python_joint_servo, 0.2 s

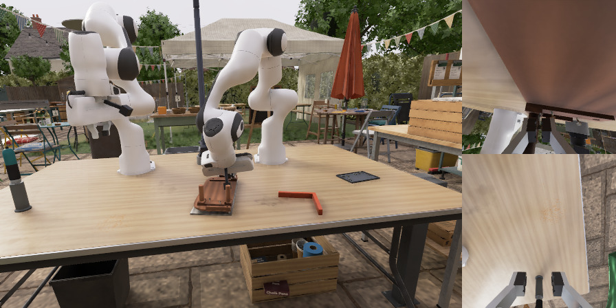R joints 26 -11 -22 140 -5 50 -66, 520 -329 271, 0 0 -100, 96 -28 0, 30. L joints 28 28 10 126 3 63 -156, 373 87 49, -54 26 -80, -25 -96 -15, 6. Camera 1301 -38 380, -96 13 -25, 14 99 -3
right.servo_j([0.455, -0.192, -0.384, 2.442, -0.088, 0.881, -1.154])
right.gripper.move(0.030)
left.servo_j([0.487, 0.493, 0.177, 2.195, 0.052, 1.094, -2.717])
left.gripper.move(0.006)

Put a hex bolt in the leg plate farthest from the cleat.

left.servo_j([0.487, 0.498, 0.176, 2.194, 0.051, 1.090, -2.717])
left.gripper.move(0.000)
